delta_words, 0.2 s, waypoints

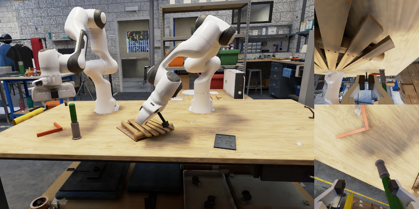R -538 257 1000, 0 100 -1, 88 0 47, 80. L -74 345 934, -51 83 24, -43 0 -90, 6. Camera 436, -1 26 96, 100 4 0

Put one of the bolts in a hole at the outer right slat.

R tipaway 0 L left 1 down 5 close 6
